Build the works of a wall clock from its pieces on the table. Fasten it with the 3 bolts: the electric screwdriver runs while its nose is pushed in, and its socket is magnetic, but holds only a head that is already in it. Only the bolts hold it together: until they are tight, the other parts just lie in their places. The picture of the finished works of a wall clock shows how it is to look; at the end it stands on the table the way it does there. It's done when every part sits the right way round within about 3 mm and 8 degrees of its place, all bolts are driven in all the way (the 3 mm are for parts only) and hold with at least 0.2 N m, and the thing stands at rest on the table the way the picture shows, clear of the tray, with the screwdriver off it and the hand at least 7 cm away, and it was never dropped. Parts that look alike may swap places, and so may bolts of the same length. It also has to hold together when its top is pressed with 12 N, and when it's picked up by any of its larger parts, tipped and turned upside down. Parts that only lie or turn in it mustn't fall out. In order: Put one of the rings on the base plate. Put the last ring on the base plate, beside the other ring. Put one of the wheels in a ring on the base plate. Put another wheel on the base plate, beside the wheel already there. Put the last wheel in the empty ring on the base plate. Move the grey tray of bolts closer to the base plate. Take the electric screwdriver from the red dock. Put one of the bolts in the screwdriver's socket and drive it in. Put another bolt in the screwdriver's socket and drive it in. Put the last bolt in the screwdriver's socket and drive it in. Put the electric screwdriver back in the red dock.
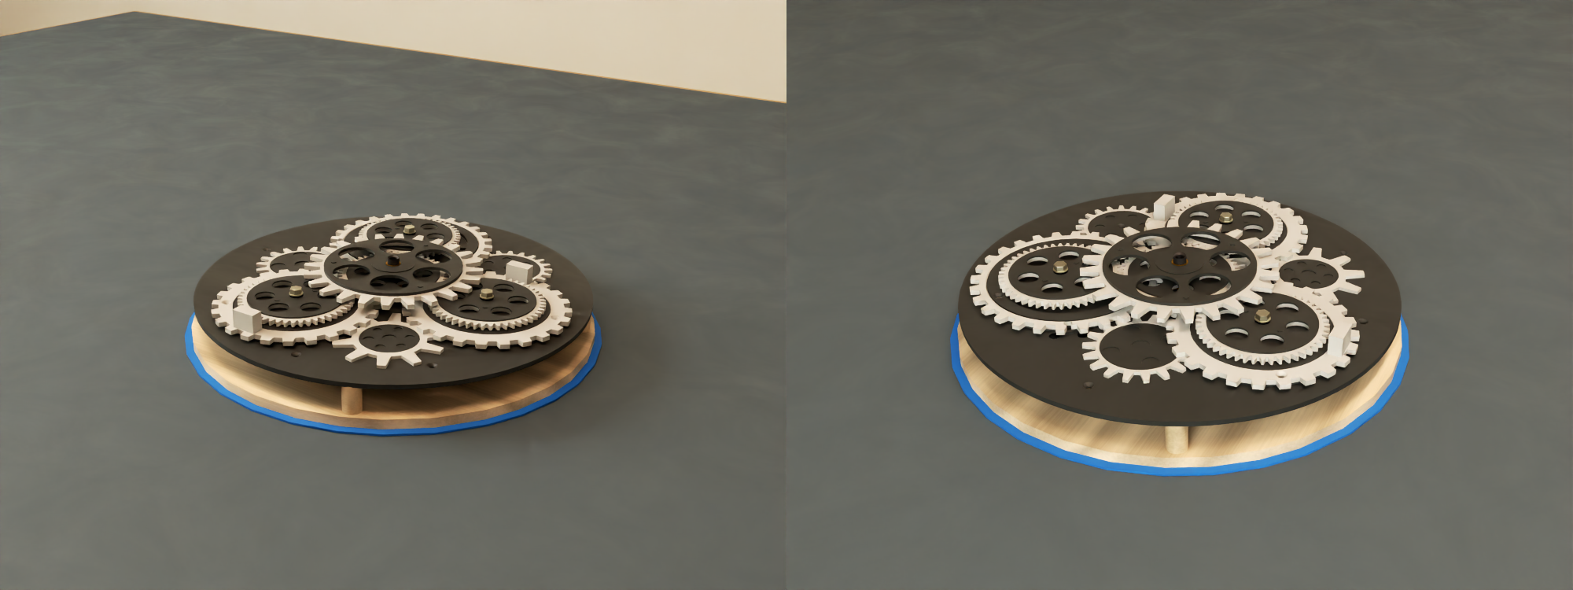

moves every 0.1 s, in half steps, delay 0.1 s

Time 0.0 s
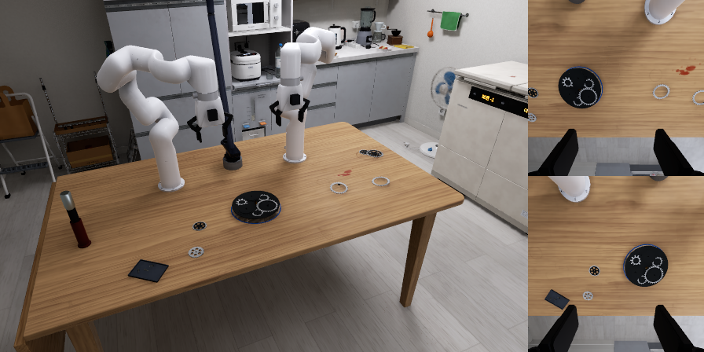C531 R448639549500600500592500538089e355587599 L523637579500600499592500538089e554586680

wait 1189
L504504501500496500500
L512514501500484500500
L524528502501470498500
L536542505502454499500
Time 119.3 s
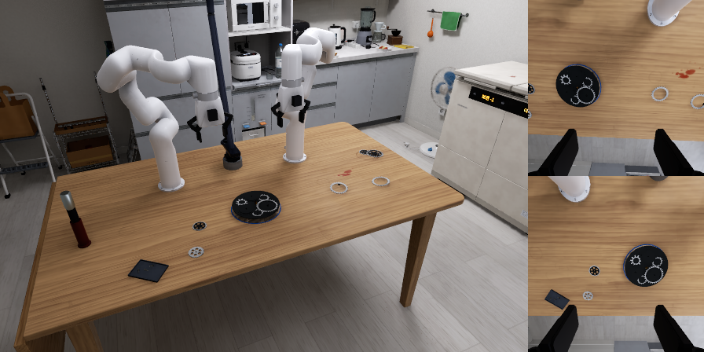C531 R448639549500600500592500538089e355587599 L524639579500600500589500545089e554586680

L546556508502442499500
L554566508503432497500
L554570508501428496500
L558572509501426496500
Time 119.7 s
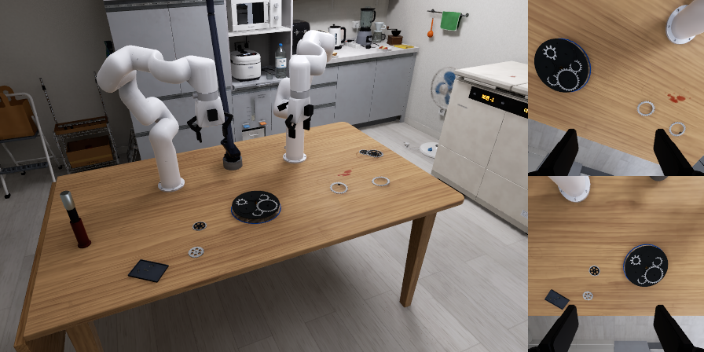C531 R448639549500600500592500538089e355587599 L533649580501600502566498575089e552587684

L559572511501426496500
L560574509501426496500
L560576509501424496500
L558574507502424494500
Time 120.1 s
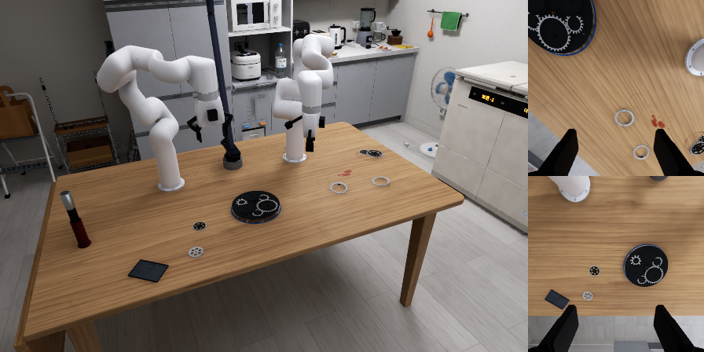C531 R448639549500600500592500538089e355587599 L547666582502600505510495599089e548586685

L554572506502426494500
L557572505500426494500
L556572507500426494500
L558572509500426492500
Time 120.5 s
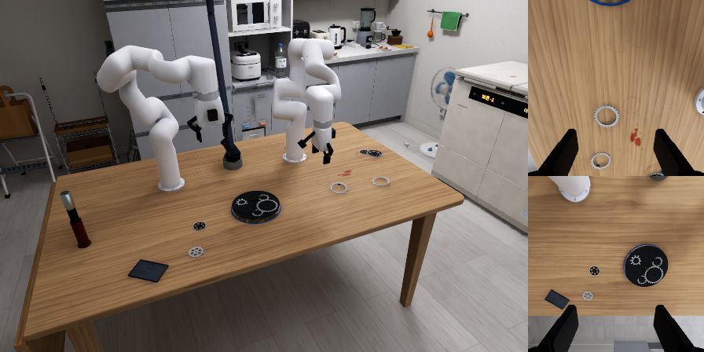C531 R448639549500600500592500538089e355587599 L559682583503600507456495590089e544584679

L559574511500426492500
L560576509500426492500
L558576509500426492500
L554574508500430492500
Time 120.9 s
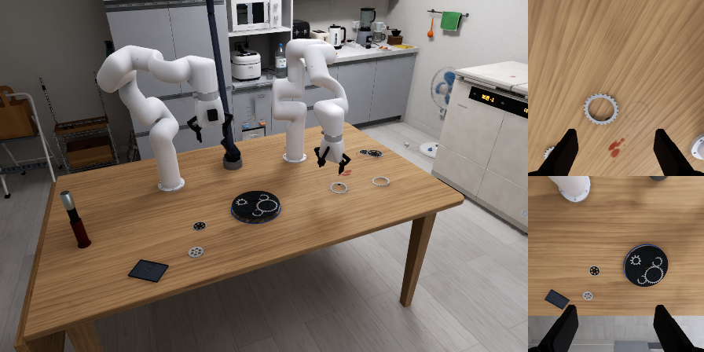C531 R448639549500600500592500538089e355587599 L570695585503599510419497559089e541582668

L547572508500440494500
L534564505500458494500
L524556504499474496500
L510542501499488498500
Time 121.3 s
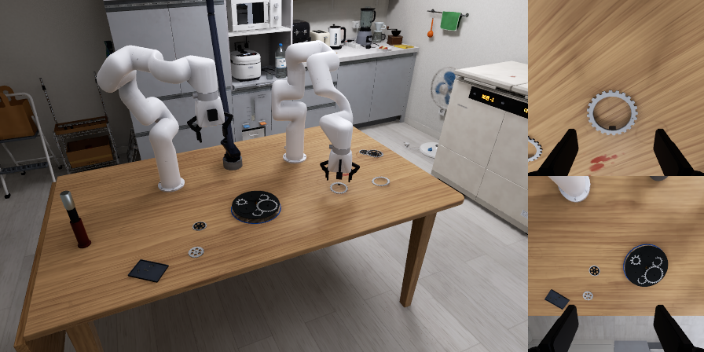C531 R448639549500600500592500538089e355587599 L580712587503599512401501517089e541583652

L504528499
hold
L500504500
hold
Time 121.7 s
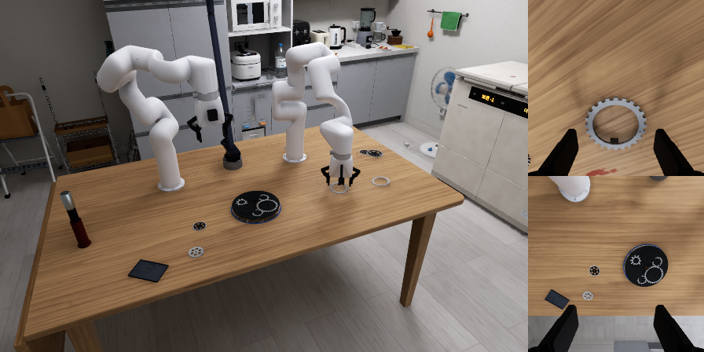C531 R448639549500600500592500538089e355587599 L581717588503599512401501514089e541585646

hold
L500500500500500500500
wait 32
L501504498
L500514500
L500522500
L499524502
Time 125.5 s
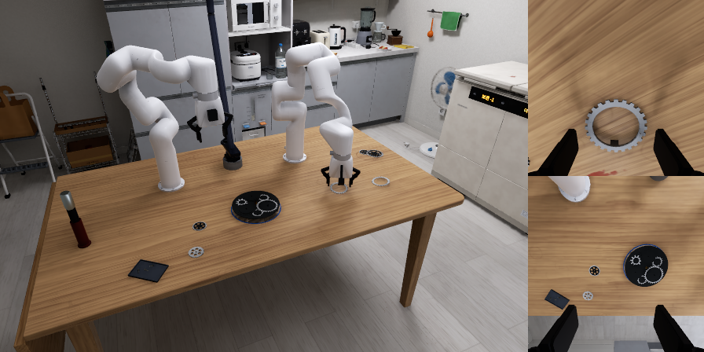C531 R448639549500600500592500538089e355587599 L581717587503599512401501514089e541585645

L500516500499498502500
L500508500
L501502498500500500500
hold
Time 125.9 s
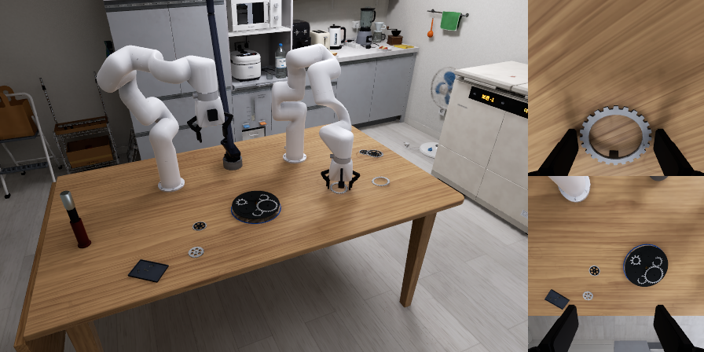C531 R448639549500600500592500538089e355587599 L581722588502599512401500513089e541586641

L499500502500500500488
hold
hold
hold
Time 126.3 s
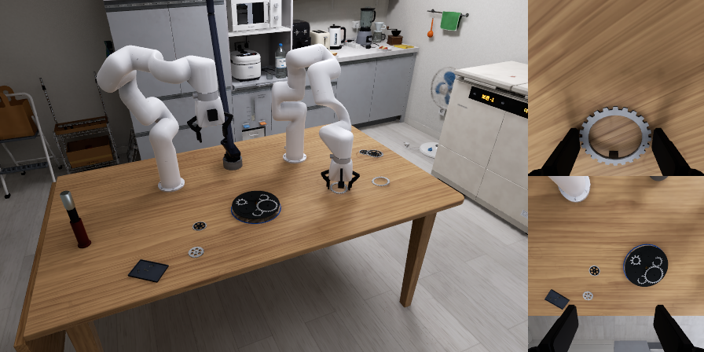C531 R448639549500600500592500538089e355587599 L581722588502599512401500513083e541586641

hold
L500500500500500500492
hold
hold
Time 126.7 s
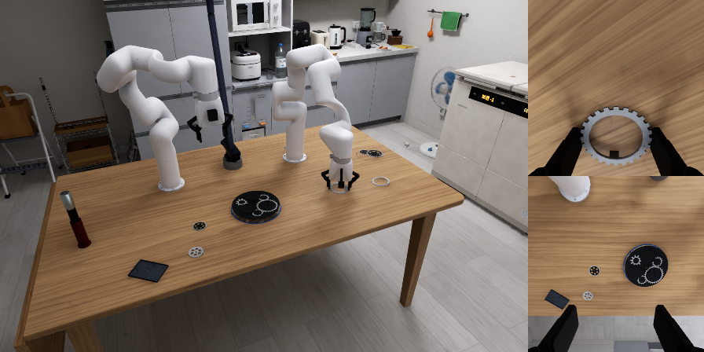C531 R448639549500600500592500538089e355587599 L581722588502599512401500513083e541586641

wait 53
R500500500500500500460
R503502497502504499460 L500488500
R508508494507512496460 L501472498
R517514490514522493460 L495456495499492502500
R527520484520530489460 L487450493500482506500
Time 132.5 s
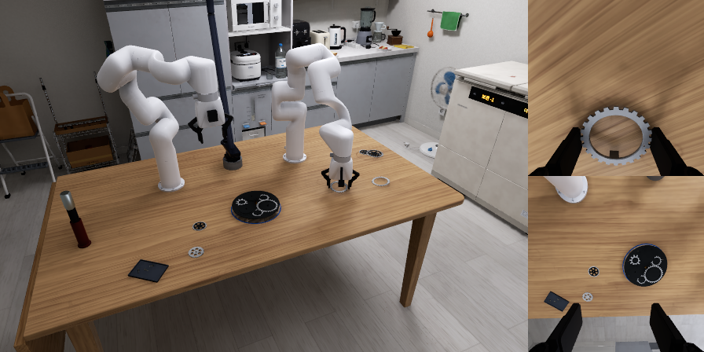C531 R449639548501600502594498535077e355587599 L581719588502599512401501513082e541585644

R534524480524538486460 L478456488499470512500
R535524476527544484463 L469470484497458518500
R539526479529544485500 L464482480499450520500
R537526479529544485500 L462484478498446522500
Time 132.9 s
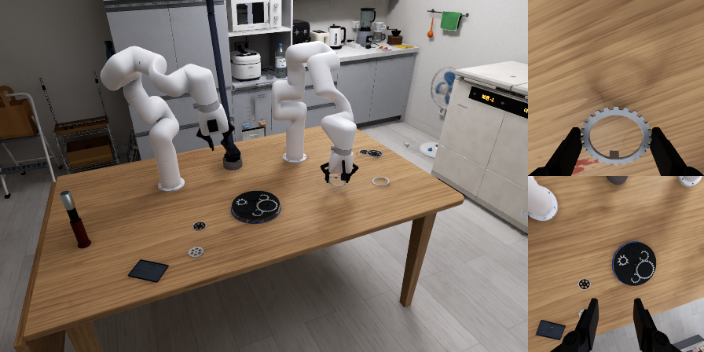C531 R455644545512598517599486508040e362585598 L576710585492599510401493492082e541584650

R537528477531546485500 L461482477496444524500
R537524477533544486500 L462482480496446522500
R537526477534542488500 L462482480500446523500
R539528477536542489500 L458482479502444525500
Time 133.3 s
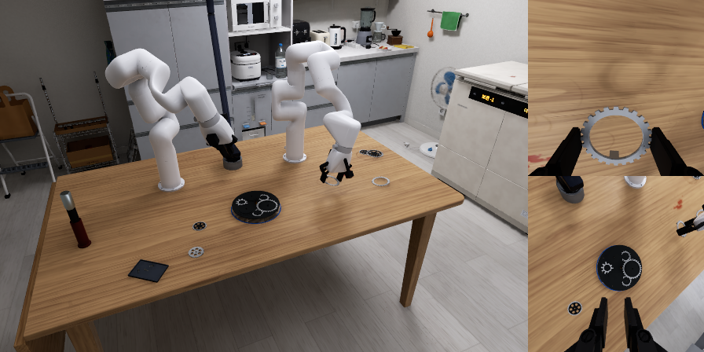C531 R463650540529590532594480472022e369583596 L568707581474597501414478455082e541583652

R539528477540540490500 L456480480503444528500
R537526477541538492500 L458482481505446528500
R539526477541538494500 L459484481507448529500
R539528477543536495500 L458484481510448532500
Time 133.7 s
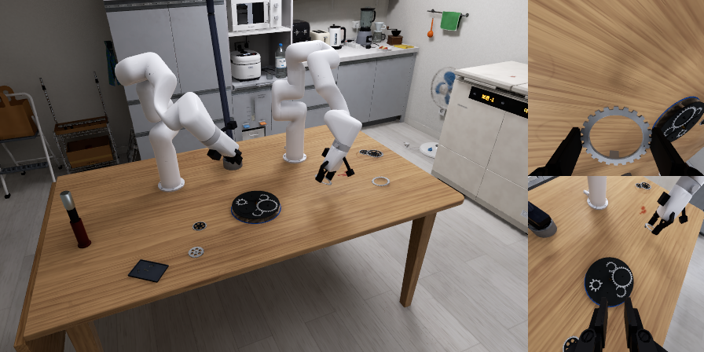C531 R471655535545578544580486442022e382582592 L559703577459590490444466424082e541583654

R538526475543534495500 L458482481512452532500
R536526472545534495500 L462482480512454532500
R537528479547532496500 L466482481512458532500
R536528481545530495500 L468484481512462532500
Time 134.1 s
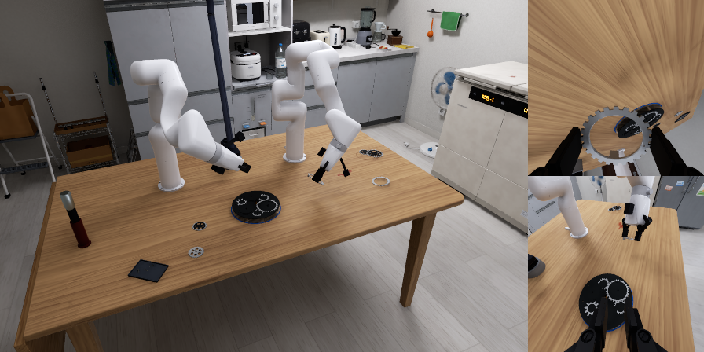C531 R479661530559561552562506422022e399585588 L551699572445581479483465408082e541583654

R537526487538524496500 L468482481514462533500
R538524496532520498500 L464482480517462536500
R534522505521514499500 L462480480521462539500
R526518511509506498500e518508501 L460482479522464541500
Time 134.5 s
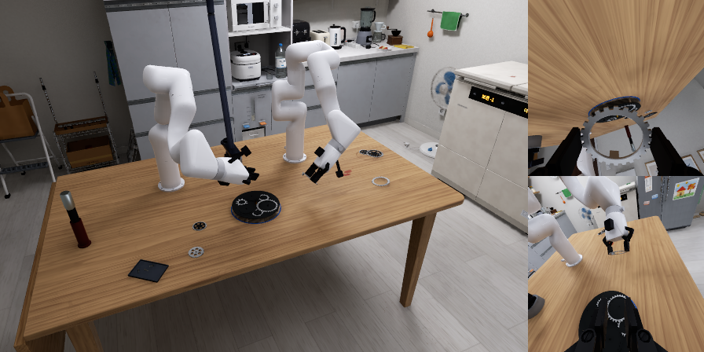C531 R487666528570545555548528417022e410590582 L543695568434569470518476405082e541583653

R516512510 L460480479524464543500
L459480481526466544500
L460478479526468544500
R499500502 L462480480526472544500
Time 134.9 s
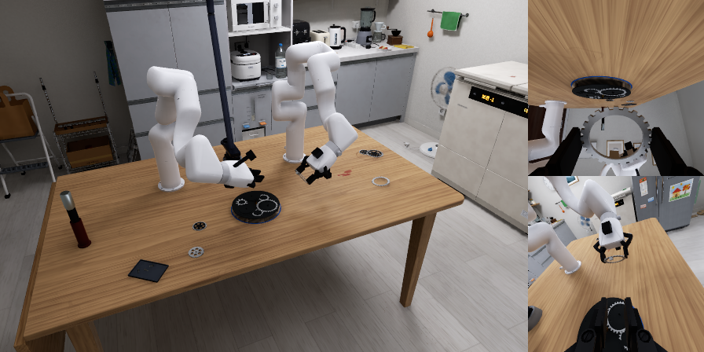C531 R491669529572542555546531417022e413591582 L535691564424553462547503412082e541584650

L463482482526474544500
L469482484524478542500
L469482486526480544500e493508471
L467482483526482544500
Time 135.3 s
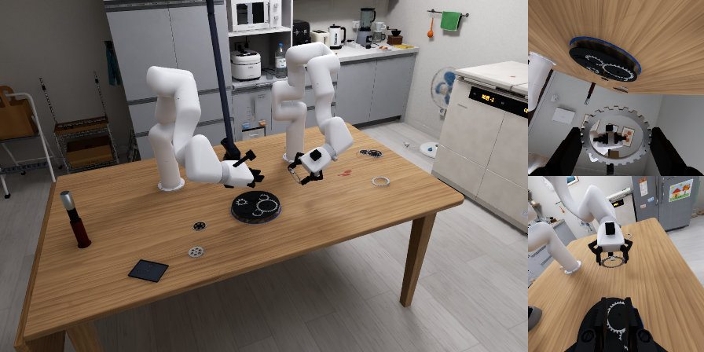C531 R491669529572542555546531417022e412591582 L527687560418536455556536426082e541584646

L463480482527484546500
L462478480528486549500
L462478480530488551500
L458480481532492552500
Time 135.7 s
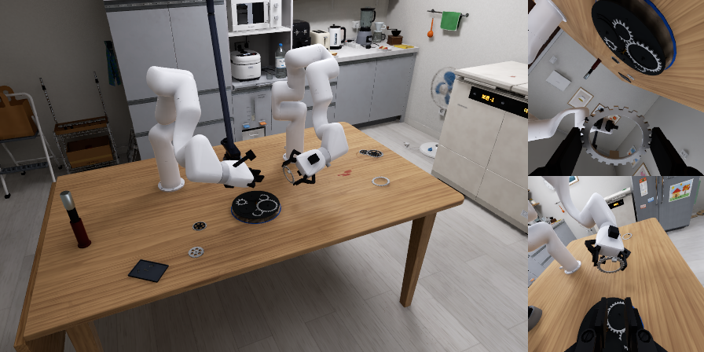C531 R491669529572542555546531417022e412591582 L520683556415518451547567443082e539586640

L460480479532494552500
L459480481532496552500
L462480480532500552500
L463482482529502553500
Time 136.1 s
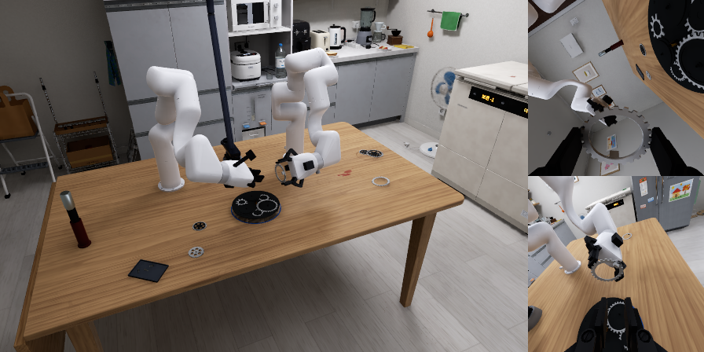C531 R491669529572542555546531417022e412591582 L511679551414498449520591464082e538589632

L466482481528504551500
L464482480530506551500
L464480480528506551500
L467484485527504548500
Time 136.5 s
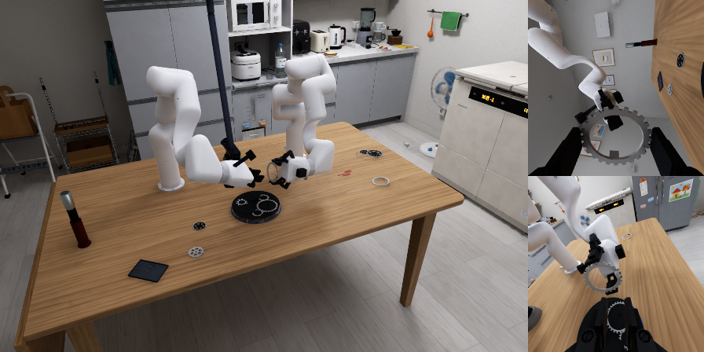C531 R491669529572542555546531417022e412591582 L503674547417478449482597486082e538594624

L468486487524506543500
L474488489520504534500
L482492489516502527500
L487494493509502519500
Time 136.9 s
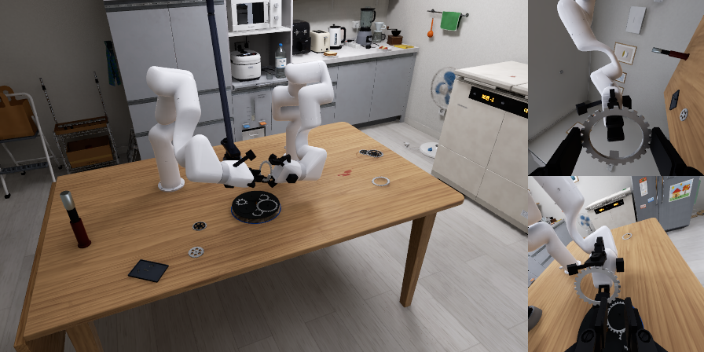C531 R491669529572542555546531417022e412591582 L497671544425462446453588504082e537598619

L495498495505500512500
hold
hold
hold
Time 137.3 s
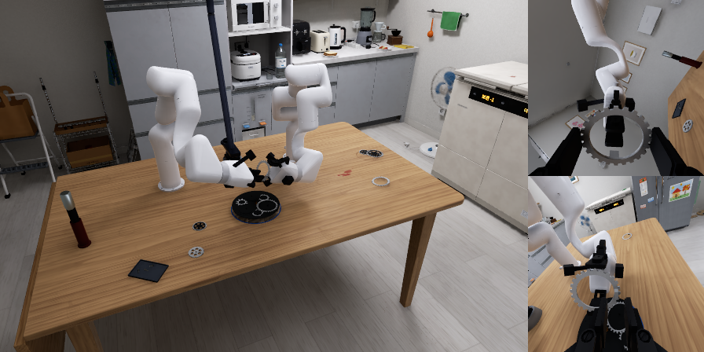C531 R491669529572542555546531417022e412591582 L495671543428458444445583508082e537599617

hold
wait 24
R507504506
R515510512501500498500
R522512518503500497500
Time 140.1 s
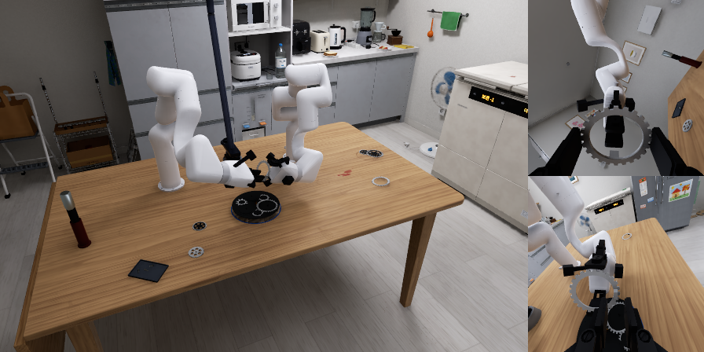C531 R491669530572542555546531417022e412591582 L495671543428458444445583508082e537599617

R521512516
R516510510
R514510510
R509506506
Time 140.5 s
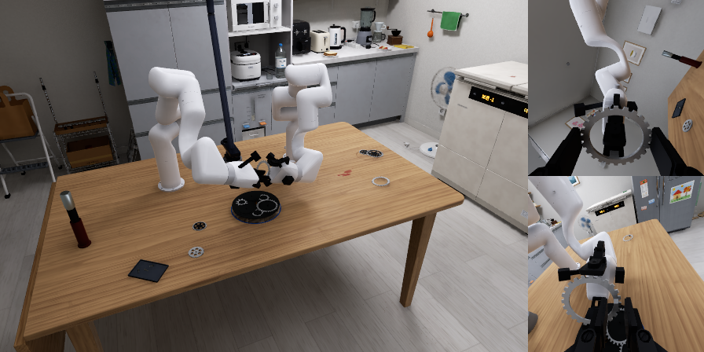C531 R495672533573540556546532417022e414592582 L495671543428458444445583508082e537599617

R503502503
R500500500
hold
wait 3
Re474494483
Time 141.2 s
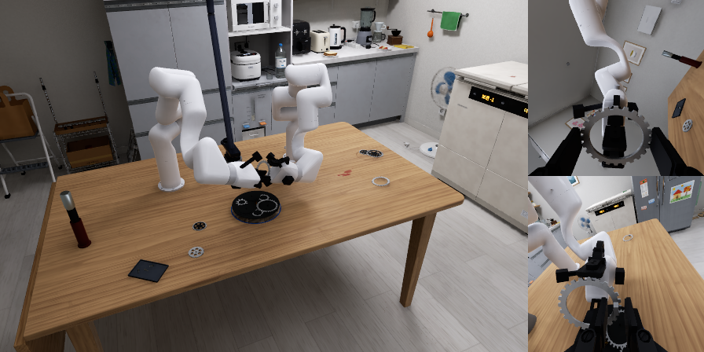C531 R496672534573540556546532417022e414592583 L495671543428458444445583508082e537599617

R500500500500500500479
hold
hold
hold
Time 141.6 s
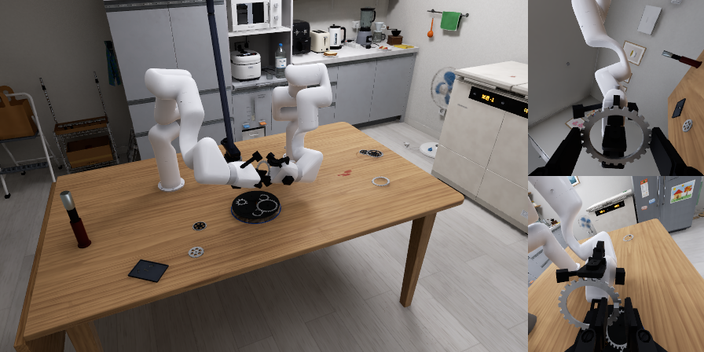C531 R496672534572540556546532417019e411591581 L495671543428458444445583508082e537599617

hold
hold
hold
hold
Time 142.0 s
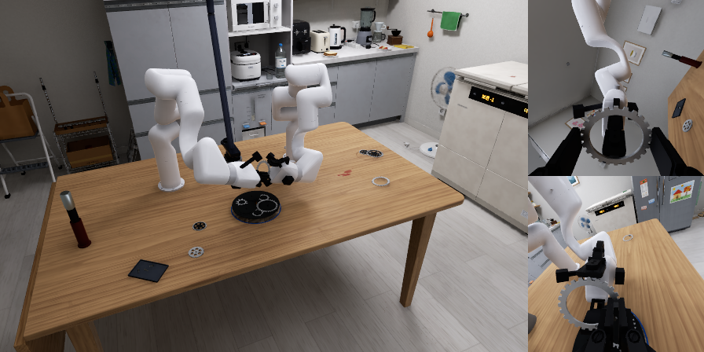C531 R496672534573540556546532417005e411591581 L495671543428458444445583508082e537599617

hold
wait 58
L500500500500500500514
hold
hold
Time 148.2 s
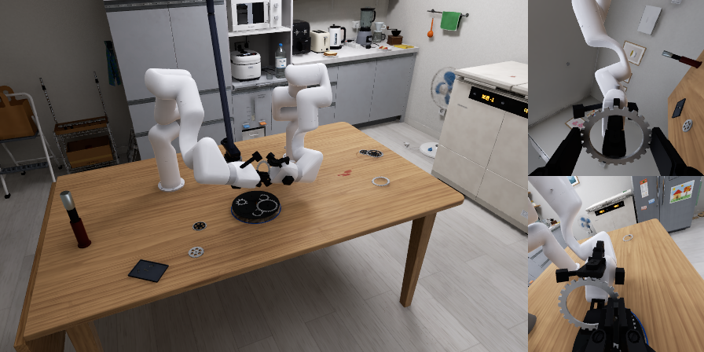C531 R496672534573540556546532417005e411591581 L495671543428458444445583508082e537599617

hold
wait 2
L501500502
L510506509
L524514519
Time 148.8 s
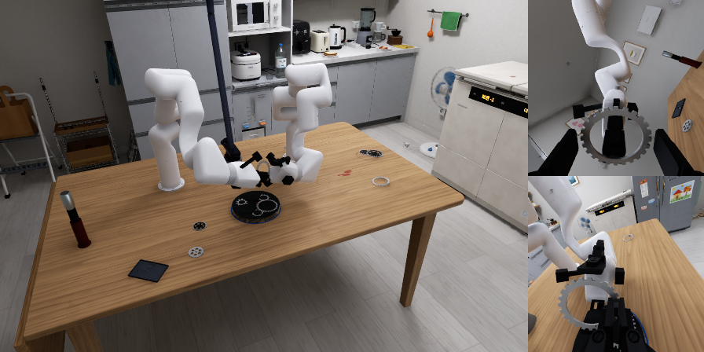C531 R496672534573540556546532417005e411591581 L495671543428458445445583508089e537599617

L544522530497500495500e509510488
R498500499 L552524539494500492500
R489494493 L553518535486496482500
R479490484498498499500 L545510526479496472500
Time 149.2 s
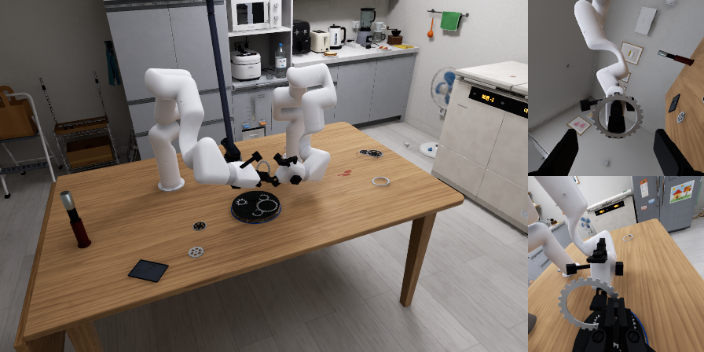C531 R496672534573540556546532417005e411591581 L503674548427459445447585506089e539601615

R474492481495498503500 L545498518469494459500
R480504491490494508500 L545498516465492452500
R487514501484492514500 L543496516461492451500
R491526504478490519500 L543496516460492448500
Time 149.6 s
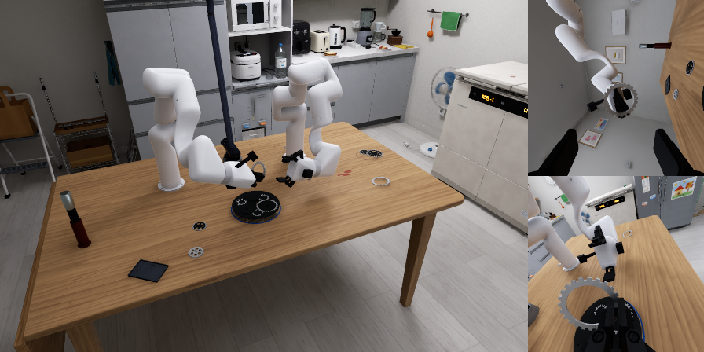C531 R491672531570546555547529417005e410591580 L514675554419471448477596483089e542598619

R490532506474488520500 L543498516462492449500
R489536510472486521500 L545498518464492449500
R488534507469486523500 L547496519464490449500
R490536508469486525500 L549494517462490449500
